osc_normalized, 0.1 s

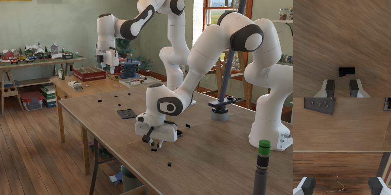R 584 -259 325, 0 0 -100, 0 100 0, 80. L 538 129 32, 1 0 -100, 50 -87 0, 22. Camera 1202 1146 635, -50 -82 -30, -85 52 -2

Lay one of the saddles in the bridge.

[0.000, 0.000, 0.000, 0.000, 0.000, 0.000, -1.00, 0.000, 0.000, -0.009, 0.000, 0.000, 0.000, 0.46]
